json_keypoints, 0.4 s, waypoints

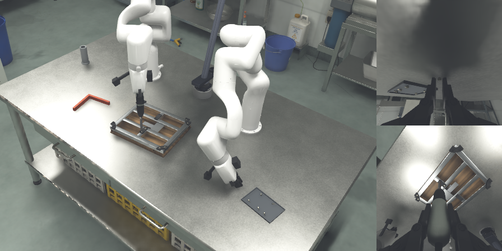R 467 5 1005, 1 0 -100, -67 -74 -1, 31. L 415 495 789, -31 43 -85, -81 -58 0, 12. Camera 1370 960 1989, -60 -46 -66, -63 78 3
{"right": {"points": [465.7, 4.8, 1125.4, 483.6, 24.1, 1005.6, 449.6, -13.7, 1005.3]}, "left": {"points": [452.0, 442.7, 891.0, 402.1, 485.2, 789.3, 428.1, 503.8, 789.3]}}

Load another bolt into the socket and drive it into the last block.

{"right": {"points": [466.4, 5.4, 1120.3, 474.2, 13.1, 1000.4, 460.8, -1.7, 1000.3]}, "left": {"points": [450.5, 444.9, 896.8, 400.3, 486.7, 794.9, 426.5, 505.6, 794.9]}}
